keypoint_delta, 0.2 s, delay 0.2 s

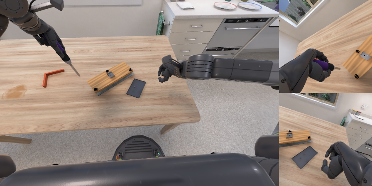R 105 383 336, -38 93 2, 3 -2 100, 1, tips 17 35 106, 18 59 107, 7 43 74, -10 40 66, -21 39 60. L -348 260 377, -1 100 -10, 46 -8 -88, 23, tips 16 -28 123, 23 -67 125, 6 -67 124, -10 -43 56, -22 -42 51. Base. Head -3 53. Camera 556, 1 85 53, 100 -1 0

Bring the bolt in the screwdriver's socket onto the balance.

R500500500500500500501500500t500500500i500500500m500500500r500500500l500500500 L558522544489502521509498498t500480494i499509498m500509497r500500500l500500500 B500500500
